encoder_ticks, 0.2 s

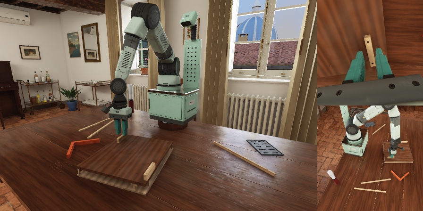R joints -13 47 -19 121 46 20 121, 401 -50 83, 0 0 -100, 24 -97 0, 26. Camera 928 534 406, -80 -55 -24, -57 82 -1
1901,2584,1831,3421,2576,2271,3428,26

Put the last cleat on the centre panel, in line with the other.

1914,2599,1847,3417,2586,2255,3417,26
